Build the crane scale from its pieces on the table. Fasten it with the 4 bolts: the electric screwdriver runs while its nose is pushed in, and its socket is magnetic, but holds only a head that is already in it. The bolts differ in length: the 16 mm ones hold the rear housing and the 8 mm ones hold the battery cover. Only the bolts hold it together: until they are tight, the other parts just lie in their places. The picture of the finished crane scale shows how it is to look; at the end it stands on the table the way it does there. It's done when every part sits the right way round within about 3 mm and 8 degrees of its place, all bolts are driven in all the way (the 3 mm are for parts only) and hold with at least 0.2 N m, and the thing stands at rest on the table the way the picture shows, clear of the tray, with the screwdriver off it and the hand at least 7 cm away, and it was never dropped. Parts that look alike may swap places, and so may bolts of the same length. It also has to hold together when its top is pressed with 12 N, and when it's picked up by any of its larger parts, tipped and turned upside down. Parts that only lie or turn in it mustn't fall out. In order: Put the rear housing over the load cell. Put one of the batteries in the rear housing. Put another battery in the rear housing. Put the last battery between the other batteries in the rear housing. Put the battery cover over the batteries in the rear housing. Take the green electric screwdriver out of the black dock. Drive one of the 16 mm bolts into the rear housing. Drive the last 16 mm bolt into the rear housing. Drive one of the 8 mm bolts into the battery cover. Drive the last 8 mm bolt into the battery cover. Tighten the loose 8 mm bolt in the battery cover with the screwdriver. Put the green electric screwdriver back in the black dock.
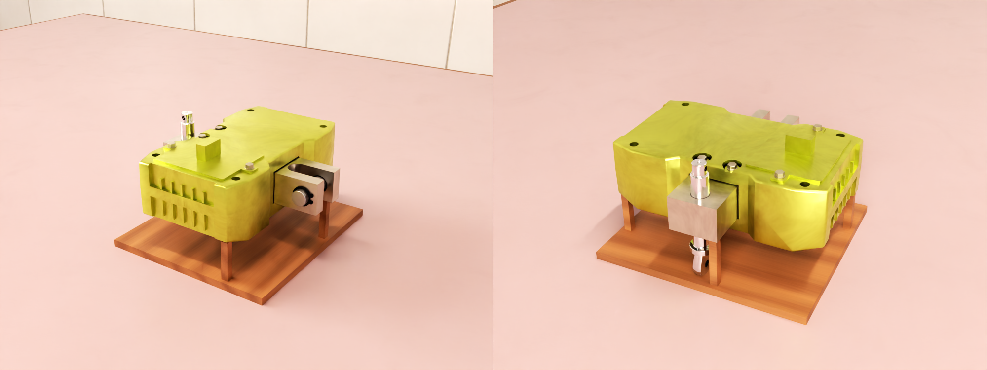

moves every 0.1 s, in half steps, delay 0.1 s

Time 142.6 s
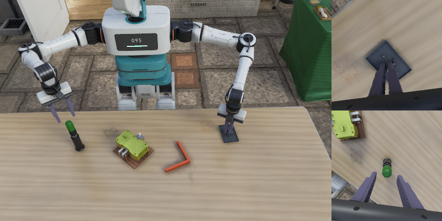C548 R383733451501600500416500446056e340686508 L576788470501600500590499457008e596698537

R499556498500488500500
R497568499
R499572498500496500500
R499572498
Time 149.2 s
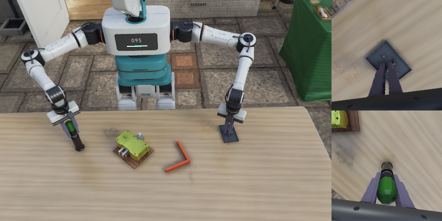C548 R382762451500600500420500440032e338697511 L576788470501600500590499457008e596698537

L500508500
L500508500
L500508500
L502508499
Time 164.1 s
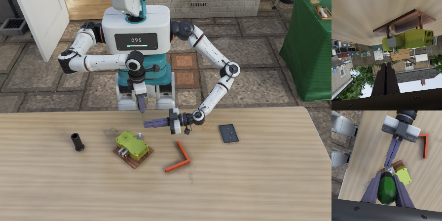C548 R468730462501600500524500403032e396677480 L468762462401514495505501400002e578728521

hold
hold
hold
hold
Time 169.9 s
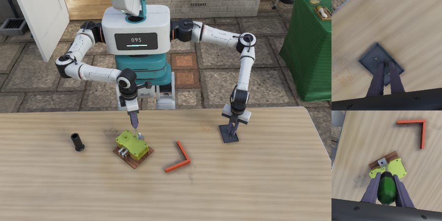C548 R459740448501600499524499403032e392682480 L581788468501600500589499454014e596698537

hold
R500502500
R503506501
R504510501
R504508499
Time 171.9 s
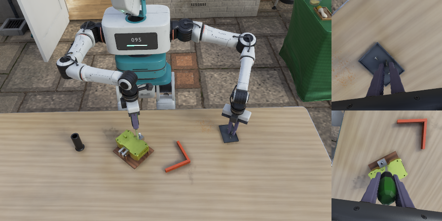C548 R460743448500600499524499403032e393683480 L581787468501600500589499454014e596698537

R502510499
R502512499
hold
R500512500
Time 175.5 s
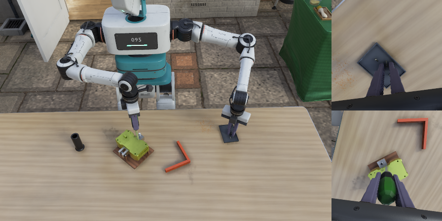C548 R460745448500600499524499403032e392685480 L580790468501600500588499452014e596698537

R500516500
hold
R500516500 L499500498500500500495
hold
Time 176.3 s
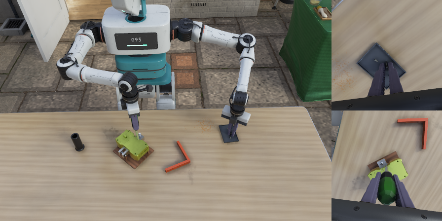C548 R460745448500600499524499403032e392685480 L581791468501600500588499452007e596698537

hold
hold
hold
hold
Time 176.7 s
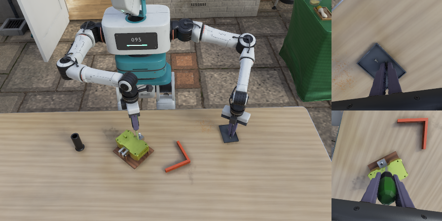C548 R460745448500600499524499403032e392685480 L581791468501600499588499452006e596698537

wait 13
L501496497502502499500
L501486497502506499500
L497484499500524500500
L494488502500548500500
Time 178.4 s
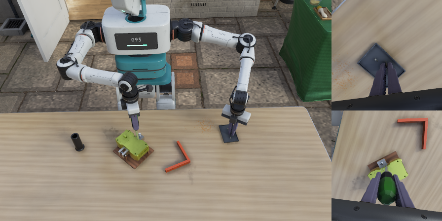C548 R460745448500600499524499403032e392685480 L581789468501600500585499448006e596698537

L492494501500566500500
L489500499500572500500
L489506499501566502500
L491510499501556502500
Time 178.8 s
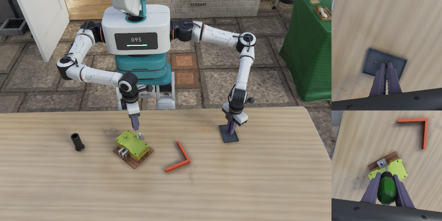C548 R460745448500600499524499403032e392685480 L579787469501600499550499414006e596698538

L496514499500540500500
L498516501502520499507
L498512501502506499500
L500506500
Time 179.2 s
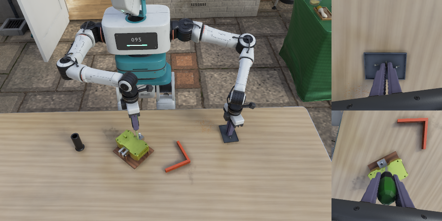C548 R460745448500600499524498403032e392685480 L578790469500600500528500404008e596699537

hold
L499502498500500500496
L501494497
L506482498
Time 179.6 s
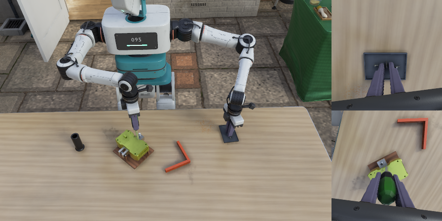C548 R460745448500600499524499403032e392685480 L578790469501600500527500404013e595699537

L513482500500500500506
L520492504
L520500504
hold
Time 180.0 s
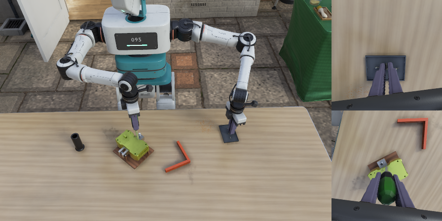C548 R460745448500600499524498403032e392685480 L581787469501600499527499404008e596698538

L502502499
hold
R499516498
hold
hold
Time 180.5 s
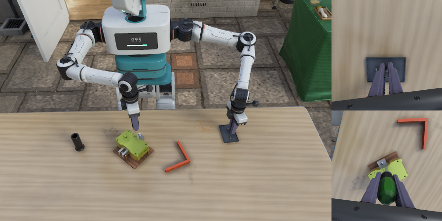C548 R460745448501600499524499403032e392685480 L582787470501600499527499404009e596697539

hold
hold
hold
hold
hold
hold
hold
hold
hold
hold
hold
hold
R500516500
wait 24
L502506499500504500500
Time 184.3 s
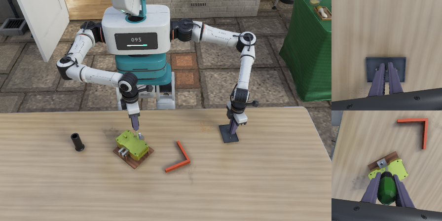C548 R460745448500600499524499403032e392685480 L582787470501600499527499404009e596697539

L502508499500506500500
L502510499
L500510500
L500510500
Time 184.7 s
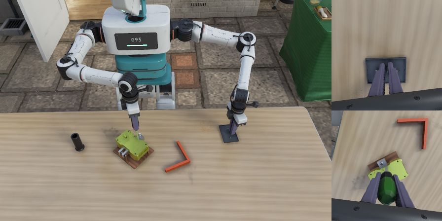C548 R460745448500600499524499403032e392685480 L582789470501600499525499403009e596698539

L499508498
L501506497
L502504499
L500504500
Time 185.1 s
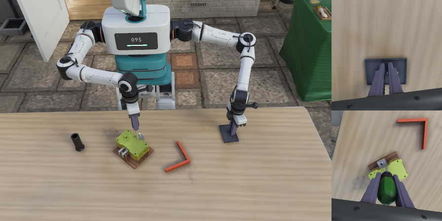C548 R460745448500600499524499403032e392685480 L582790470501600499525499403009e596698538

hold
hold
L499500498500500500497
hold
L501500497500500500497
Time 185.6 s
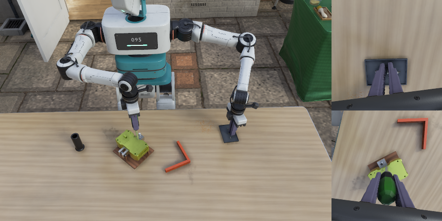C548 R460745448500600499524499403032e392685480 L582790470501600499525499403009e596698539

L502502499500500500497
L500502500500500500497
hold
hold
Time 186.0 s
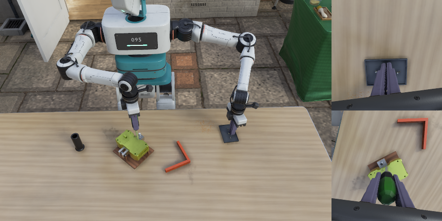C548 R460745448500600499524499403032e392685480 L582790470501600499525499403003e596698539

hold
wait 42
L501494497
R502512499 L501482497
R502510499 L492464496501502504500
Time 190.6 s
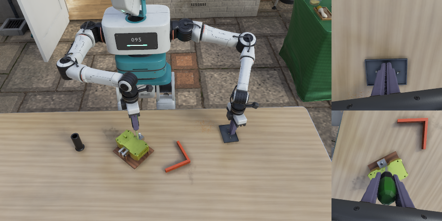C548 R460745448501600499524499403032e392685480 L582790470501600499525499403002e596698539

R500504500 L480446496501502508500
R500498500 L452446494500502519500
R500492500 L415464496500504532500
R500488500 L389478495498506540500
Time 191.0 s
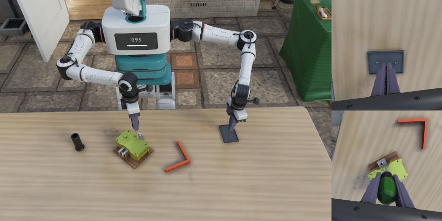C548 R460744448500600499524499403032e393684480 L577780469493600499524501403002e597696540

R500482500 L379484494496506545500
R502474499 L377484495496506547500e497502490
R502472499 L381486496496506547500
R503472501 L386486492494506546500
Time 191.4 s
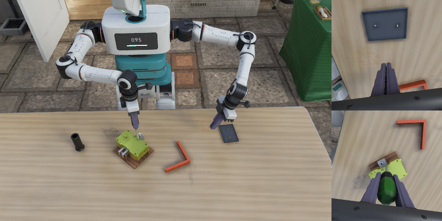C548 R460741448501600499524499403032e392682480 L551776468462592498518505402002e596697539

R504470505 L390486491494504546500
R506466513 L390484491494504546500
R509468520 L387484494494504546500
R510470526 L387484496493504544500e488528476
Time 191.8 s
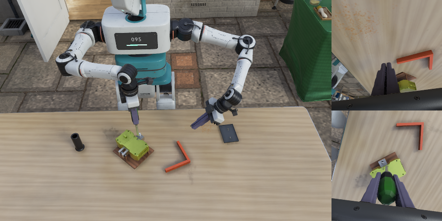C548 R461735449501600499524499403032e393679480 L527772466433574497512507401002e595701536

R513472527503498501500 L392482497493502544500
R515474527 L393478492493502544500
R515472527 L394478490492502547500
R512474525e504474505 L396478489491502545500
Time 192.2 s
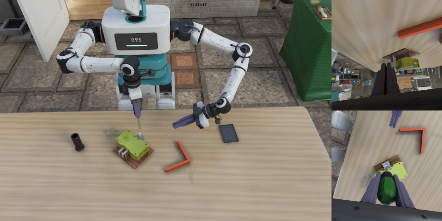C548 R464729455500600500525499403032e395676480 L502768465412547496507505400002e591709530

R512476524 L398480490492502540500
R511484522e504480505 L408482494494500533500
R510492518 L421486496497498522500
R506498513 L440490496499500511500
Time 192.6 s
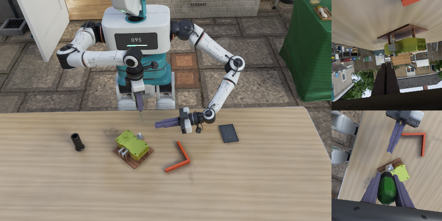C548 R466724460500600500525499403032e396671481 L480764463402518496504501400002e583723524

R504504507 L457492497
R503508501 L476496497
R500508500
hold
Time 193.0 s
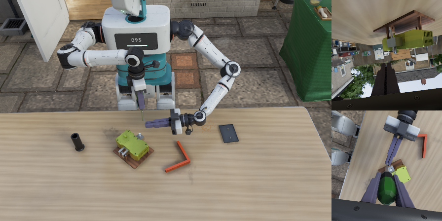C548 R467725462500600500525500403032e397671481 L470762462401513496504501400002e578727521

hold
hold
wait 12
R504500499
R508504499
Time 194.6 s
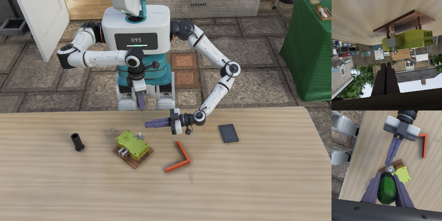C548 R467726462500600500525500403032e397672481 L470762462401513496504501400002e578727521

R508506499
R506506500
R503506501
R500508500
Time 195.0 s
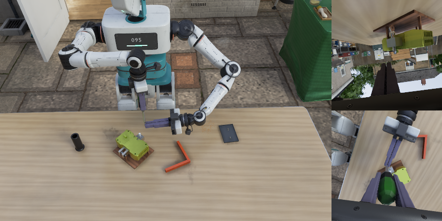C548 R469727462500600500525500403032e398672481 L470762462401513496504501400002e578727521

R497506499
R498502501
R500500500
R502502499 L500498500
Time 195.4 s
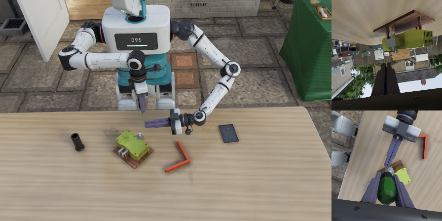C548 R469729462500600500525500403032e398673481 L470762462401513496504501400002e578727521

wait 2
L498496501
hold
R501502502
hold
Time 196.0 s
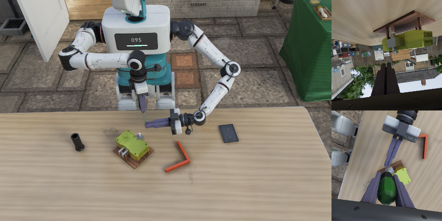C548 R469729462500600500525500403032e398673481 L470762462401514496505501400002e579727521

hold
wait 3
R501500504
R501500504501508497500
R501500502501528497500
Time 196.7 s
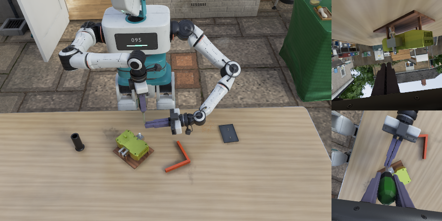C548 R469729462500600499524499403032e398673481 L470762462401514496504501400002e579727521

R500500500500546500500
R500500500500550500500
R502500499500550500500 L500498500499498503497
R500500500500550500500
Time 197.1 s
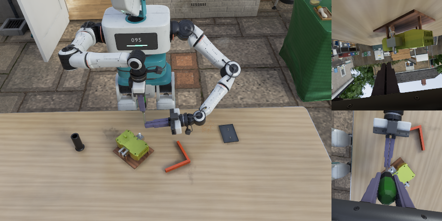C548 R469729462501600500496500400032e398672481 L470762462401513496504501400001e578727521

R501500502500550500500 L501500502500500500500
R501500502500550500500
R500500500500550500500
R500500500500550500500
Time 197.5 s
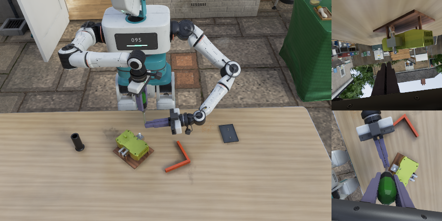C548 R469729462500600500458500409032e398671481 L469762462401513495505501400002e579727521

R500500500498550501500
R500500500498550501500
R501500502500550500500 L500498500
R500500500500550500500
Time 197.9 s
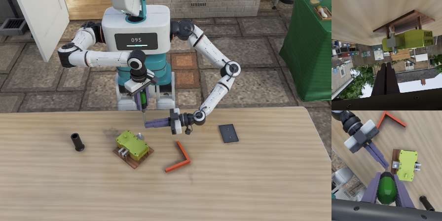C548 R470729463500600499427499432032e398670482 L470762462401513495505501400002e579727521

R502500499500550500500
R503498501500550500500
R501498502500550500500
R498500501500550500500
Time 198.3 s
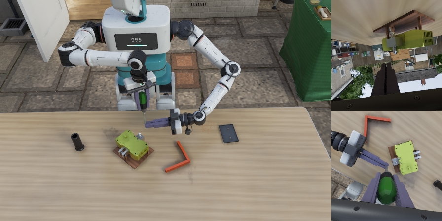C548 R470729463499600500406499465032e398669482 L470762462401513495505501400002e579727521

R497500499500538500500
R498502501500510500500
R500502500500486500500
R500504500500478500500
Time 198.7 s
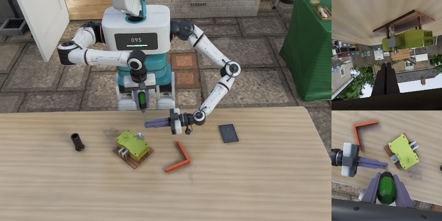C548 R470729462500600500401500489032e398668482 L469762462401513495505501400002e579727521

R501504502500480500500
hold
hold
hold
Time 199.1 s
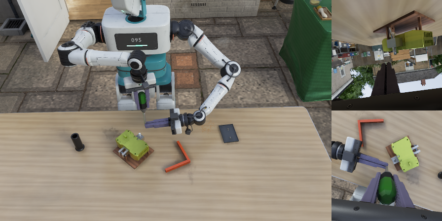C548 R470729463499600499403499476032e398669482 L470762462401514495505501400002e579727521

R500502500
hold
L500496500
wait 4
R498500501
R496498499500498500500
R496498499500484500500
R497500499500464500500
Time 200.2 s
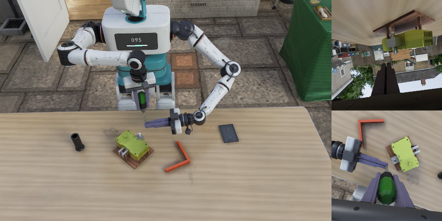C548 R470729463500600500403500475032e397668482 L470762462401514495505501400002e579727521

R500502500500452500500
R500500500500450500500
R500500500500450500500
R499500498500450500500
